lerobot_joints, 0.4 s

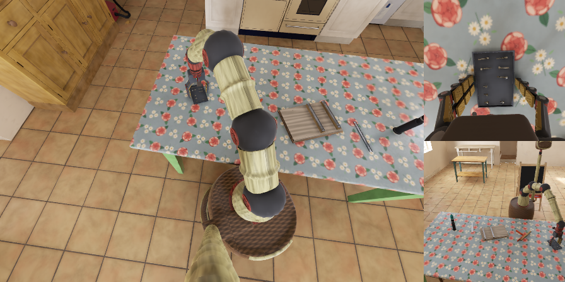R joints -2 44 19 70 0 47 4, 742 31 776, 1 0 -100, -3 -100 0, 102. Torso joints 155. Base. Camera 37 173 1622, 38 -13 -92, -31 -95 0
{"j1.pos": -2.3, "j2.pos": 44.3, "j3.pos": 19.1, "j4.pos": 69.6, "j5.pos": 0.4, "j6.pos": 46.6, "j7.pos": 4.0, "grip.pos": 78, "t1.pos": 154.5, "forward.pos": 0.0, "left.pos": 0.0, "turn_left.pos": 0.0}

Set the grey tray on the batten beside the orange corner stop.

{"j1.pos": -2.4, "j2.pos": 44.3, "j3.pos": 19.1, "j4.pos": 69.5, "j5.pos": 0.1, "j6.pos": 46.8, "j7.pos": 4.3, "grip.pos": 69, "t1.pos": 154.5, "forward.pos": 0.0, "left.pos": 0.0, "turn_left.pos": 0.0}
